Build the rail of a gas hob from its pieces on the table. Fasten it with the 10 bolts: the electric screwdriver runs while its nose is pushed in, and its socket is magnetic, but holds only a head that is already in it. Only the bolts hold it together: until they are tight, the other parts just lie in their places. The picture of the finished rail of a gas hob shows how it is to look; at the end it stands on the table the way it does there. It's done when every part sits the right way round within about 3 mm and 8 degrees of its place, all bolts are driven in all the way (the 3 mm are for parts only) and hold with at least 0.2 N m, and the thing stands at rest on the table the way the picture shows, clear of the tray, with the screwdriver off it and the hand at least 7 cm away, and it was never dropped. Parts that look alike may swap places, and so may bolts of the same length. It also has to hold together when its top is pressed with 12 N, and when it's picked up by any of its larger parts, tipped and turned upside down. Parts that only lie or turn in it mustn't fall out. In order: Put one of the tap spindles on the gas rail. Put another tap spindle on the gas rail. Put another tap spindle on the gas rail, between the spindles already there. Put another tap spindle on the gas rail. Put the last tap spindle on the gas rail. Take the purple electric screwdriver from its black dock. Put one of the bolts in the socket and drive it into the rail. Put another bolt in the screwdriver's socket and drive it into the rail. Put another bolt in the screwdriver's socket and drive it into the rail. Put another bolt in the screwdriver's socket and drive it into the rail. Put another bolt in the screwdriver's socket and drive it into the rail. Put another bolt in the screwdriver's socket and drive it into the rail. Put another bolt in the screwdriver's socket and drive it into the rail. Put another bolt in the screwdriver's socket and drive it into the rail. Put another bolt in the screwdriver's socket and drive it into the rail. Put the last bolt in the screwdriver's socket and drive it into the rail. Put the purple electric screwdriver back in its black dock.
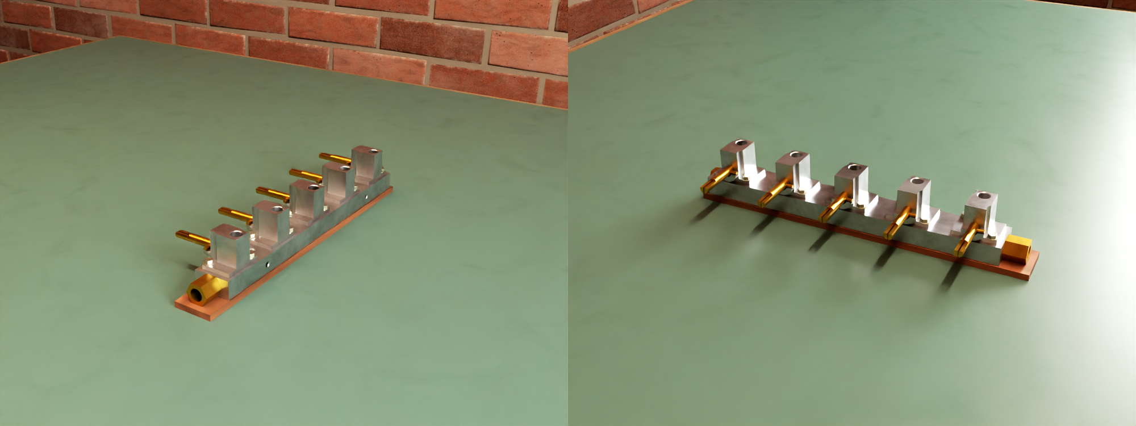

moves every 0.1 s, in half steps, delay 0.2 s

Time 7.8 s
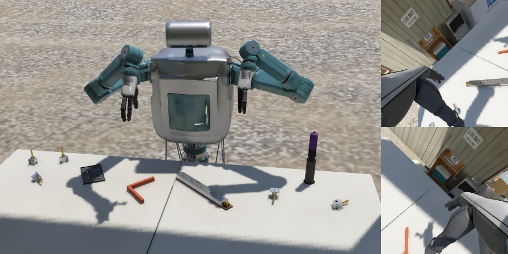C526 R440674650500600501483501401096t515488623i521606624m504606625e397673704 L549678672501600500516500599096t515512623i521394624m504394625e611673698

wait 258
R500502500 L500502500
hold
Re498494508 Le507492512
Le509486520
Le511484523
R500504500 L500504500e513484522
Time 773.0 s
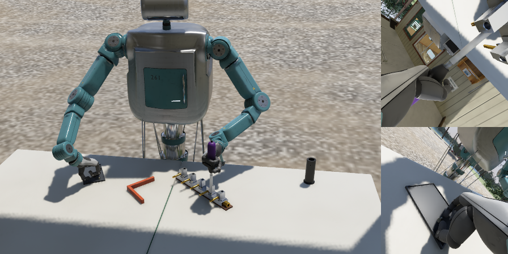C526 R383770683503600502579497561004t517533606i518561608m506543574e372691724 L524724626546500411588512546000t535436603i520463568m506463567e571701729

R496502516
R498500517
R500498512
R504500502
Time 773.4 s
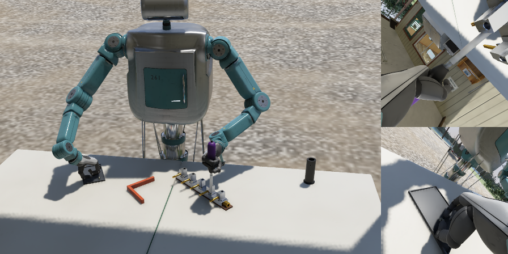C526 R382770686503600502579497561004t517533606i518561608m506543574e369692727 L524724626546500411588512546000t535436603i520463568m506463567e571701729

hold
R502500496
hold
hold
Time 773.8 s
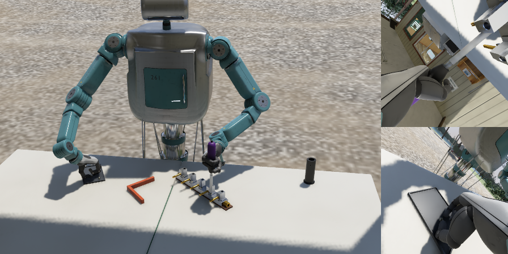C526 R383770687503600502579496561004t517533606i518561608m506543574e368692729 L524724626546500411588512546000t535436603i520463568m506463567e571701729

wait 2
Rt500502500i500498500 Li502492489
R500506500t500502499i500497499
R500510500t501504498i501496498m500500497
R500510500t501505497i501495497
R499508503m500500497
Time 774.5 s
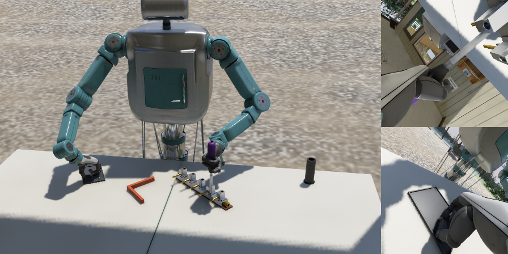C526 R383771686503600502579496561001t517535606i518559608m506543574e369692728 L524724626546500411588512546000t535436603i520463568m506463567e571701729

R499504503t500503500m500500497 Lm500490491
Ri500499501m500500497
Rt500499501i500500501m500500497
Rt500497502i500502502m500500497 Li501492489
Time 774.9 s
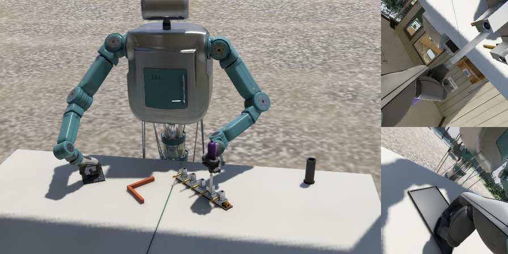C526 R383771686503600502579496561000t518539604i519555605m506543570e369692728 L524724626546500411588512546000t535436603i520463568m505463567e571701729

Rt500499501i500500501m500501498
Rt500501500i500499500m500501498 Lm500490490
Rt500502500i500498500
Rt500503500i500497500m500500498
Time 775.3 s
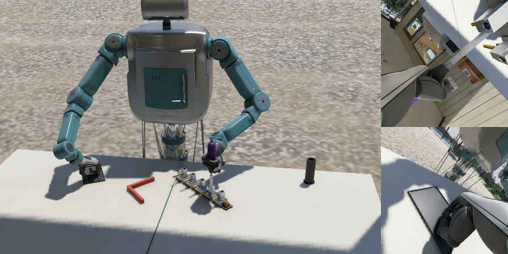C526 R383771686503600502579496561000t518539604i519555606m506544566e369692728 L524724626546500411588512546000t535436603i520463568m505463567e571701729

hold
Rt500503499m500501498
Rt500503499i500497499
hold
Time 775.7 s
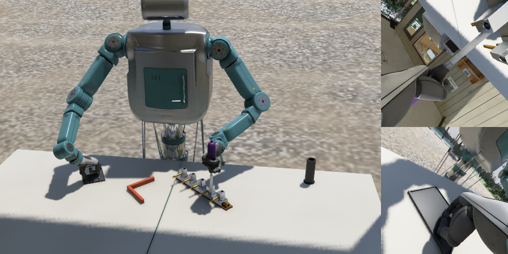C526 R383771686503600502579496561000t518540605i519555606m507544564e369692728 L524724626546500411588512546000t535436603i520463568m505463567e571701729

L500498500
hold
Re515514503
hold
Rt500503499
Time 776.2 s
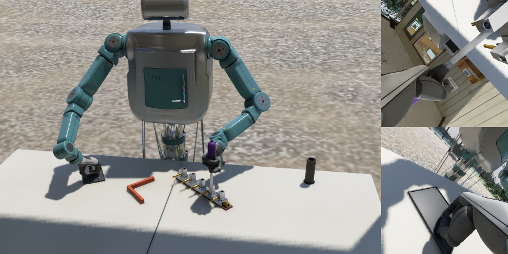C526 R383771686503600502579496561000t518540605i519555606m507545563e369692728 L524724626546500411588512546000t535436603i520463568m505463567e571701729

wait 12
Lm501490489
hold
hold
hold
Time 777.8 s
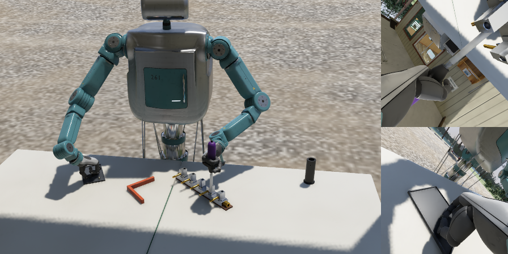C526 R383771686503600502579496561000t518540605i519554606m507545563e371694729 L524724626546500411588512546000t535436603i520463568m506463567e571701729

hold
Lm500490490
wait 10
Lm500490490
hold
hold
hold
hold
hold
hold
hold
R498504501
R498502501 L500492500
R498496501 L499484503
R500484500i500496499 L491474505502500503500
R502470499500502500500t500503499 L483470507503500510500
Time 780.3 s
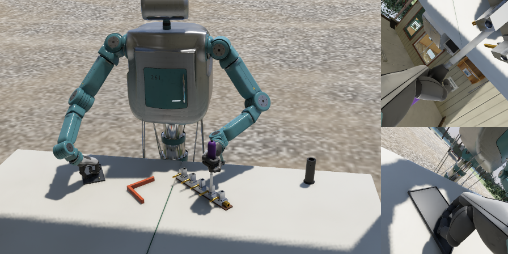C526 R383771686503600502579496561000t518540605i519555606m507545563e371694729 L525723626546500411588512546000t535436603i520463568m505463567e572701729

R507466496502510503500i501496498 L466480513508500521500
R515468494504520507500t501504498i501496498 L448498519511498531500
R530476487506534510500 L438514520513498539500
R542484480509550516500 L435522520514498543500
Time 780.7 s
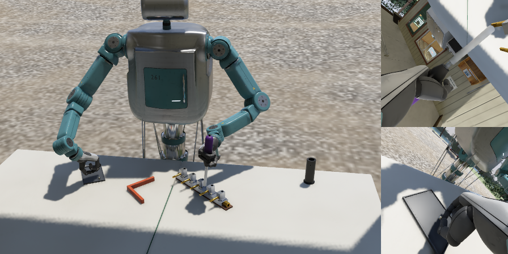C526 R384765686501600502582498557000t518540605i519554607m507545563e368693731 L519719628546508412586519547000t535436603i520463568m505463567e571701730

R547490477512558516500t500504498 L432526522512498544500
R547492477511560515500 L428528524512496544500e443528510
R547492477512562512500 L428528524514496543500
R547492477512564509500 L430526523514496543500
